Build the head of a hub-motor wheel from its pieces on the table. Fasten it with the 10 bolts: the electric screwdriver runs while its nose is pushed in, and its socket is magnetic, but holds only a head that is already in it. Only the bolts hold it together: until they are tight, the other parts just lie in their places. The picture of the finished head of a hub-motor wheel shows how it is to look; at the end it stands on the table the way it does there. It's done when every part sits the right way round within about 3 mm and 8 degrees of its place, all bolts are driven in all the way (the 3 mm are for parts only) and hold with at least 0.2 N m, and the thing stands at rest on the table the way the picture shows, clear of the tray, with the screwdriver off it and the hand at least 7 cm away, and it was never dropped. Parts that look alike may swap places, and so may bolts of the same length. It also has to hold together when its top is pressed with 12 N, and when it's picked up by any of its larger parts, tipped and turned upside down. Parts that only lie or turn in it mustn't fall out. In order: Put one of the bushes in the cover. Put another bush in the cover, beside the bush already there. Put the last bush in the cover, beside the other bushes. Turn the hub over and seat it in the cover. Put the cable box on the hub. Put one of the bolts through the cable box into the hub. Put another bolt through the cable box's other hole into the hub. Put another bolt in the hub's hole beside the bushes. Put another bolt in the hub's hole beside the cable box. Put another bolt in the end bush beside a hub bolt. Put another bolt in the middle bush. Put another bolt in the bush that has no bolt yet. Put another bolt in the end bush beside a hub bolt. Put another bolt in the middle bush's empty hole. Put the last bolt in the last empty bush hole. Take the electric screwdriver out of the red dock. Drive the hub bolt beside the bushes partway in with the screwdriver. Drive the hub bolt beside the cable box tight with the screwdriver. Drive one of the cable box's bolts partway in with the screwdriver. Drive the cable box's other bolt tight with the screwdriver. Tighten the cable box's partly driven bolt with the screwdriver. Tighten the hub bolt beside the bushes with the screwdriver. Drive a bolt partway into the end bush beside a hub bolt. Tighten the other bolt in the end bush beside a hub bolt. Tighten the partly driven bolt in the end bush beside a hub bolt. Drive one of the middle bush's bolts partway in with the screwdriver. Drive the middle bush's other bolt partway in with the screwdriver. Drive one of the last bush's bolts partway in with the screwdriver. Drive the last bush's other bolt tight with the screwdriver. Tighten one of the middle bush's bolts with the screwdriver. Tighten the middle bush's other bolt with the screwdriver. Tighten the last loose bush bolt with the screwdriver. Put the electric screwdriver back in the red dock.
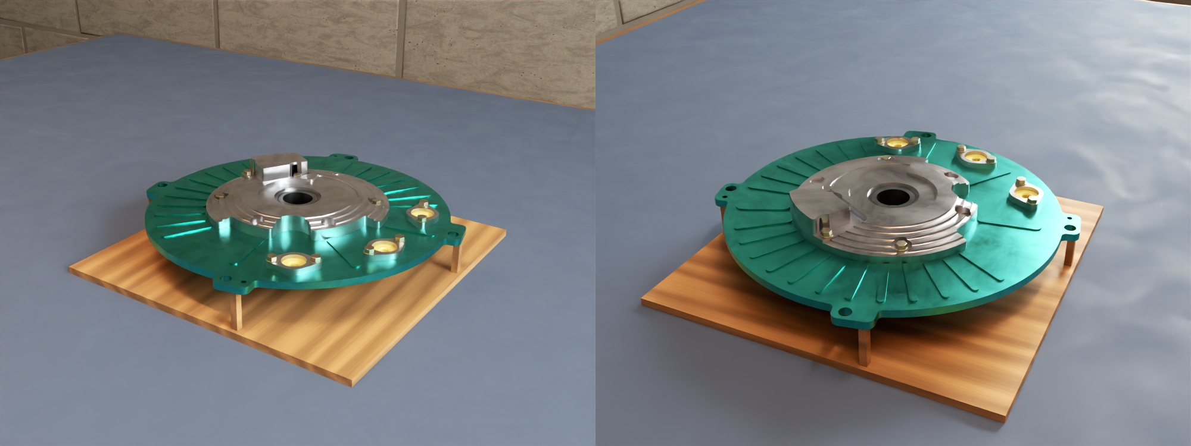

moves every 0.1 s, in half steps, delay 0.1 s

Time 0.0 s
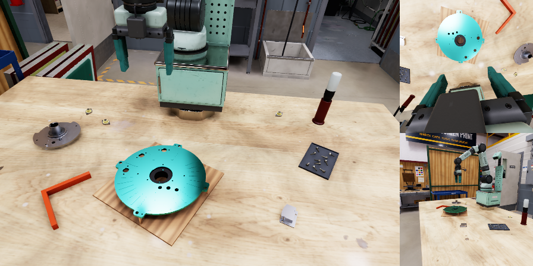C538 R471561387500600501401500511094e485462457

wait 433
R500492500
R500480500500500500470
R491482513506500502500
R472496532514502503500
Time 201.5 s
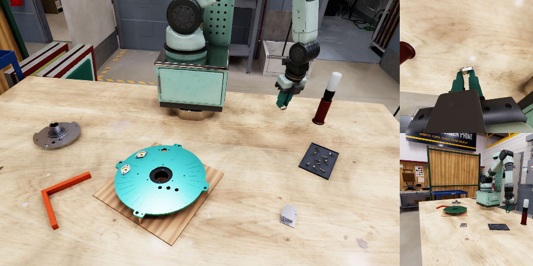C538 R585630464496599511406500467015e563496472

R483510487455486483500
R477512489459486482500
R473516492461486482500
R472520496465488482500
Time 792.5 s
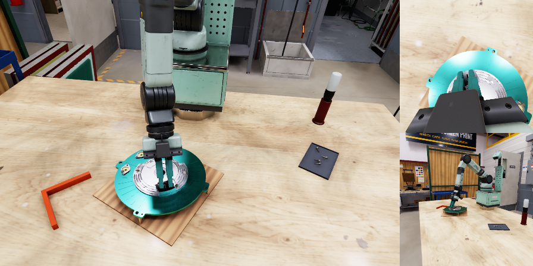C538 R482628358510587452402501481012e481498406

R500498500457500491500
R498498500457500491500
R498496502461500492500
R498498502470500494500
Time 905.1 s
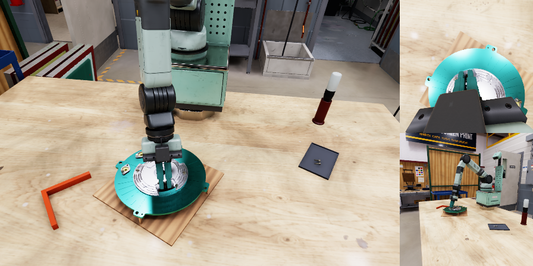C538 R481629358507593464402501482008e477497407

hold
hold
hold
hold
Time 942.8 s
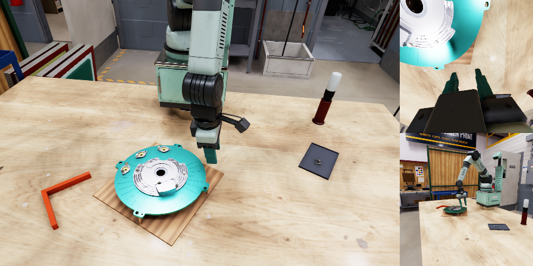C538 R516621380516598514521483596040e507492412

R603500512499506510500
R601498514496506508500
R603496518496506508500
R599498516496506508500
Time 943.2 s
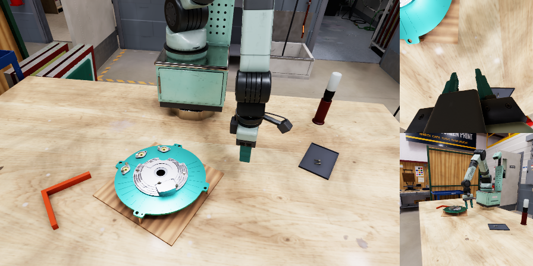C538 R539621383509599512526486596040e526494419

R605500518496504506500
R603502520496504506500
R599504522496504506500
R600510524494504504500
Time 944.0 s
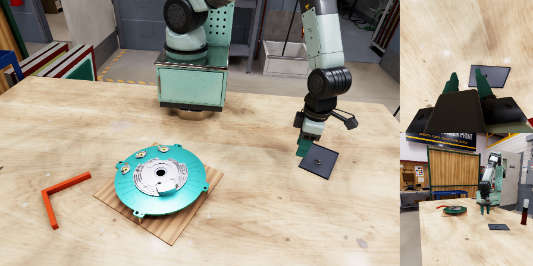C538 R583625393501600505533495594040e556504437

R582532529496502500500
R567530522496504500500
R557530521496502500500
R547530517496502500500
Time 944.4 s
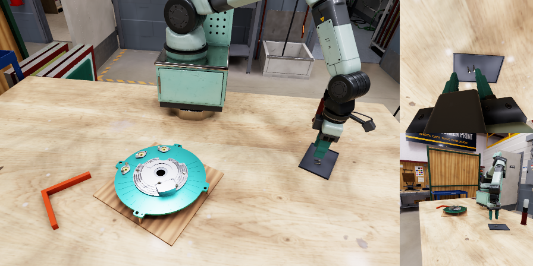C538 R599632398500600502536498593040e566514444

R537528512
R522522507
R510518503
R502514502
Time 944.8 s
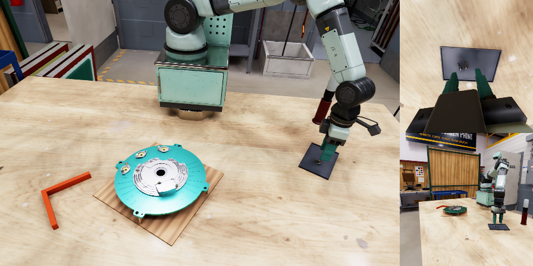C538 R606637401499600501536500593040e570522447

hold
R500500500
hold
hold
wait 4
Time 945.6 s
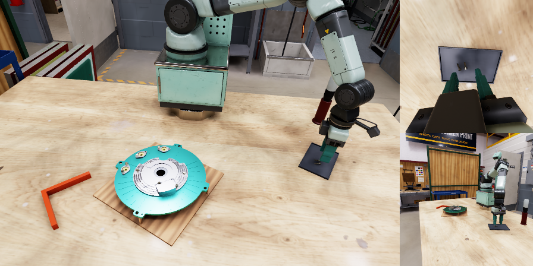C538 R606639401499600501536500593040e571523447

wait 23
R500500500500500500473
R502504498
R504508498
R506508498
R506508498
R506508498
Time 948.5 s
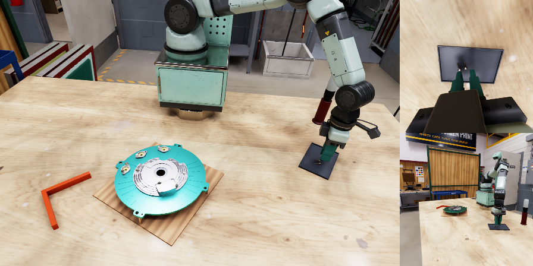C538 R607640400499600501536500593013e571524447

R506510498
R506508498
R508508498
R508508496
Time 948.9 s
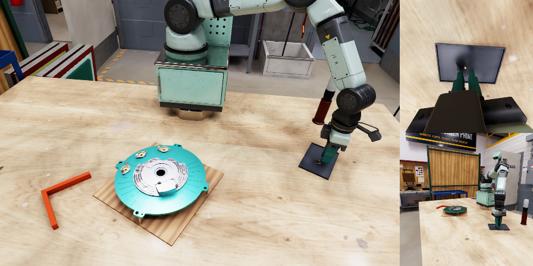C538 R608642400499600501536500593013e571527446

R506510496498502500500
R504508498
R502508500500500500500
R500508500
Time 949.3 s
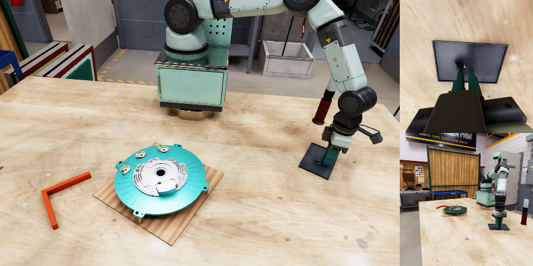C538 R610644399499600500537500593013e572529446

R498508500
R500506500
R500504500
R500504500
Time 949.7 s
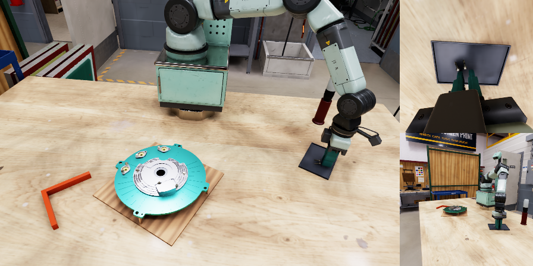C538 R610645399499600500537500593013e572530445

R500504500
R500500500
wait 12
R496500502
R494500502
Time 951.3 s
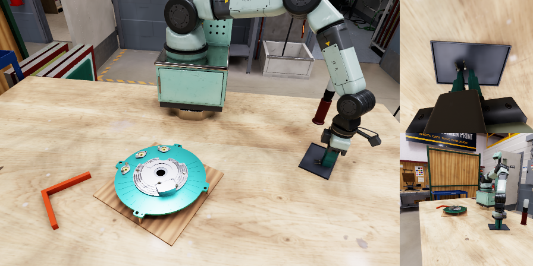C538 R610646399499600500537500593013e572531445

R494498502
R492498502
R492500502
R492500502
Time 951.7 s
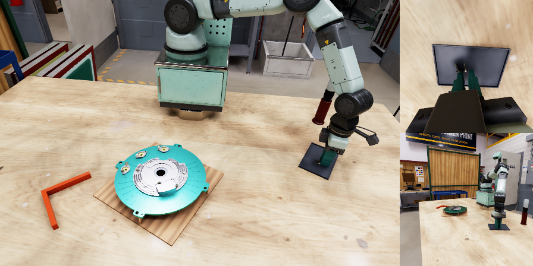C538 R608645400499600500537500593013e572529446

R494500502
R494500502
R494500504
hold
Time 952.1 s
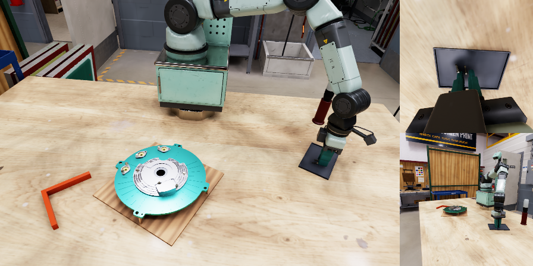C538 R607645400499600500537500593013e572528446

R498500500
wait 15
R500500500500500500487
hold
hold
hold
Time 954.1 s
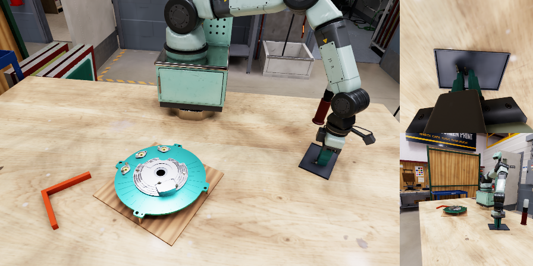C538 R606645400499600500537500593013e572528446

hold
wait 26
R500498500
R500488500
R494474498500498500500
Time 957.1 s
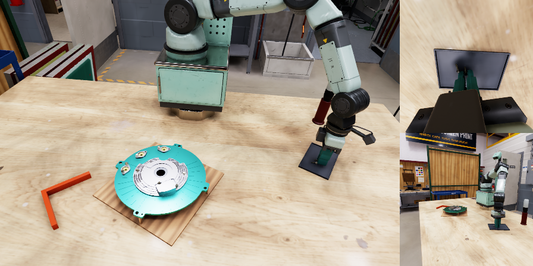C538 R606645400499600500537500593008e572528446

R467466488500490500500
R439468478502480502500
R422476467502474502500
R410482461502470502500
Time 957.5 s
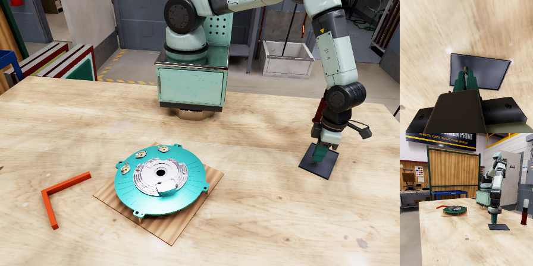C538 R597638397499600501527500596008e568520444

R404486462502466502500
R400488462502464502500
R400488466502464500500
R398488470502462500500
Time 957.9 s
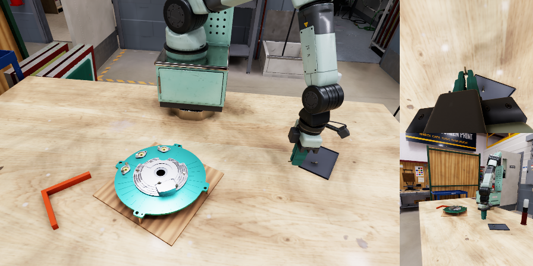C538 R576635389498600502501498600008e557511433

R398486470502460500500
R398486468502460500500
R394486466502458500500
R398486470502456500500
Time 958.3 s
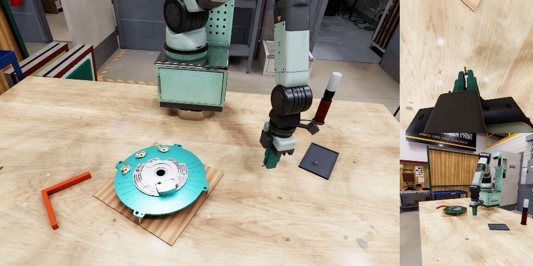C538 R553632383499600503471497596008e542504422

R398486472502454500500
R396486474502452500500
R398486474500452498500
R400484472500452498500
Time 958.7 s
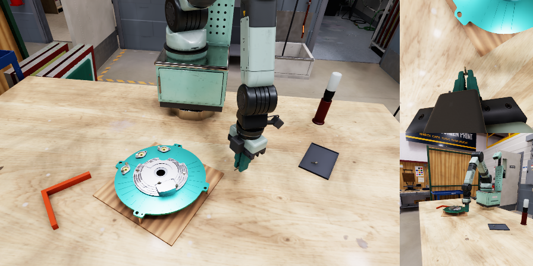C538 R531629377499600503440497580008e525499413

R396482468500450498500
R396482466500450498500
R396484468500450500500
R396486472500450500500
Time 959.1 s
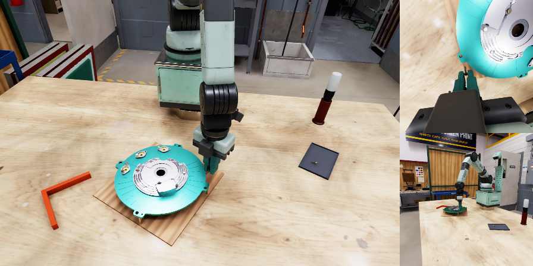C538 R508625370500600503414498552008e505496409

R408486477498456498500
R416486477498460498500
R429492478498464500500
R441502483498470500500
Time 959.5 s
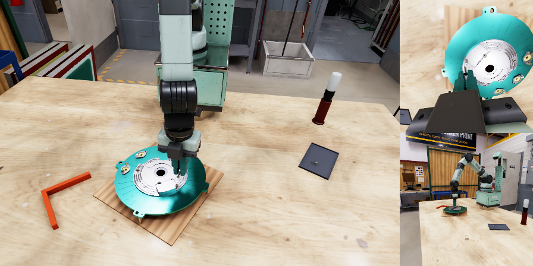C538 R489622365500600501402500521008e487495408

R457514489498480500500
R478524493500490500500
R492524496500496500500
R498518498
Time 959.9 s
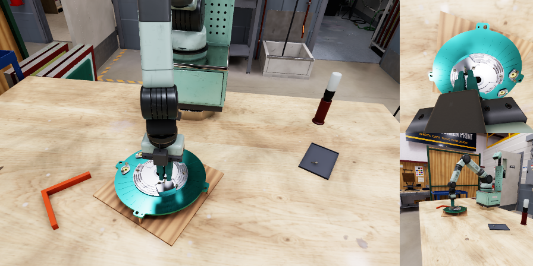C538 R481626363500600501400500508008e479498407

hold
hold
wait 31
R502502498
R502504498500498500500
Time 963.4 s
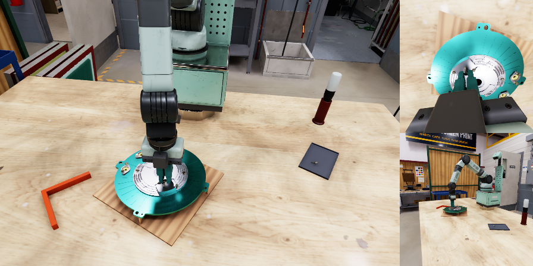C538 R481628363500600500400500508008e479499406

R502506500
R502506500
hold
R500502500
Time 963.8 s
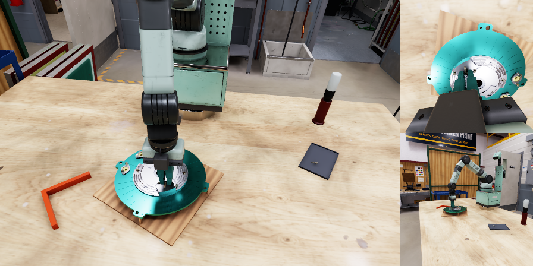C538 R481629363500600501400500507008e479500405

R500504500
R500504500
R500504500
R500504500
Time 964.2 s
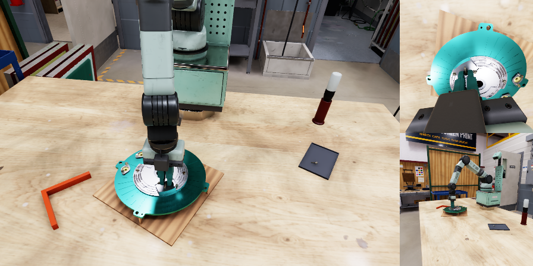C538 R482629363500600501400500507008e479501405

R500500500
hold
hold
hold
